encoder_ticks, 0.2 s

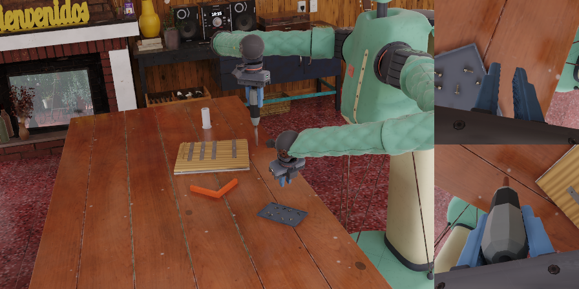R joints 93 24 -80 119 97 -99 50, 581 67 1078, 0 0 -100, 71 -71 0, 34. L joints 101 75 -119 128 -76 54 -35, 546 291 859, -7 -48 -87, -97 -16 16, 16. Torso joints 632. Camera 1000 1741 1659, -14 -91 -39, -98 19 -8
3102,2324,1139,3397,3152,926,2617,34,3192,2896,690,3510,1182,2658,1655,16,632

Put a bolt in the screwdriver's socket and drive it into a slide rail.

3093,2376,1140,3408,3145,923,2575,0,3239,2874,638,3527,1037,2735,1961,9,631
